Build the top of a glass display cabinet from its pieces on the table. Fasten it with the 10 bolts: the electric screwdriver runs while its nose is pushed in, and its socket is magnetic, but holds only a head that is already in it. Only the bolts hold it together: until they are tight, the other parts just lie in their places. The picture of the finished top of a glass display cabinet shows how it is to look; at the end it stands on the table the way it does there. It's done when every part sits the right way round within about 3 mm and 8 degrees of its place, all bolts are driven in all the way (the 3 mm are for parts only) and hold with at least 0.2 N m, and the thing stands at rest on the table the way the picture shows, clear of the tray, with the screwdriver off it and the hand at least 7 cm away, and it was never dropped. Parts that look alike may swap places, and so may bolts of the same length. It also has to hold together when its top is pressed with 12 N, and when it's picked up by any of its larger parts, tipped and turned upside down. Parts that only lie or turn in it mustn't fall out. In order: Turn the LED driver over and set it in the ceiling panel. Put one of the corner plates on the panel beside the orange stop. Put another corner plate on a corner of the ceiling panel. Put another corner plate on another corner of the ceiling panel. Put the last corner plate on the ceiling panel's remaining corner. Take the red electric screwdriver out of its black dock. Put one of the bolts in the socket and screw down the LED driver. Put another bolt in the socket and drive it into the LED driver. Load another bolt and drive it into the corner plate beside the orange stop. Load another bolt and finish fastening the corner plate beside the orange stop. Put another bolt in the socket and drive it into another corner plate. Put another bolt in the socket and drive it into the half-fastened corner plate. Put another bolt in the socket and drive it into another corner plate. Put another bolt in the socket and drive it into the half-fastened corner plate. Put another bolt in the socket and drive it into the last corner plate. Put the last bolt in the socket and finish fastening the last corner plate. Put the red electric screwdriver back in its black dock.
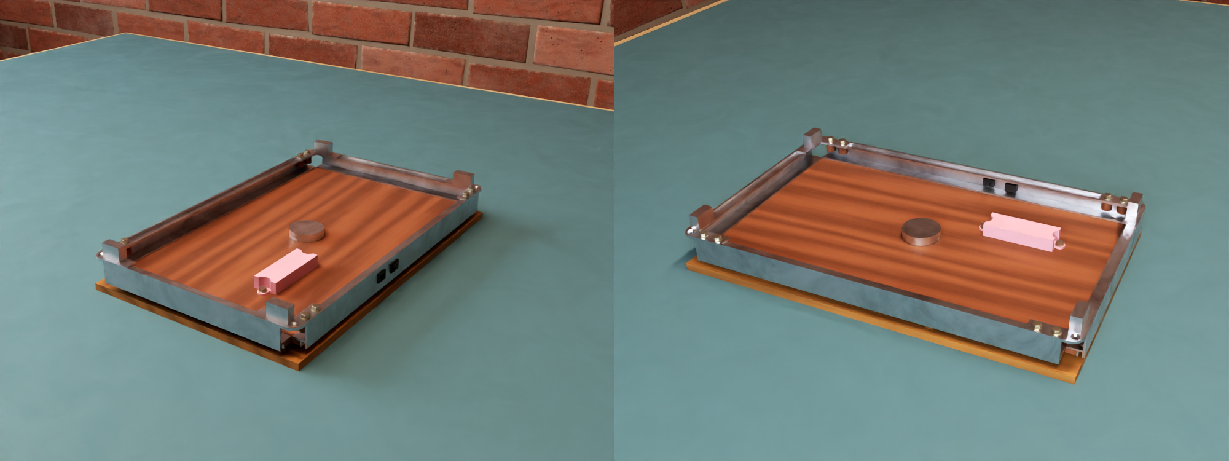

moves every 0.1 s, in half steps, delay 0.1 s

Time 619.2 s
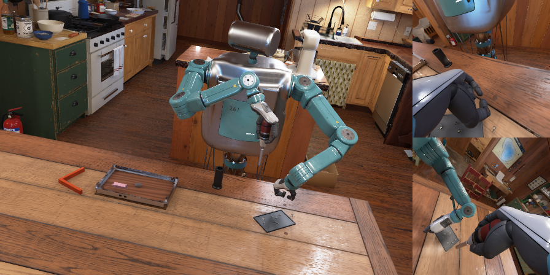C526 R575642552499600497571498430025t515524624i524565625m506564626e495629583 L615714563537592516577480439002t518466607i519440607m506457574e663647580

L523486495483412505500e585470561
L523490495483412508500
L523496495482412510500
L526504496484412512500
L527508497485412513500
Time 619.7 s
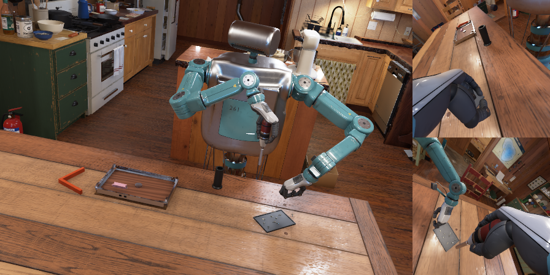C526 R575642552499600497571498430025t515524624i524565625m506564626e495629583 L620711562516596522597480517002t518466607i519440607m506457574e684640596

L528512499487414515500
L528516501491418517500
L525520504493426517500
L522520507495432515500e517498546
L521522505498438515500
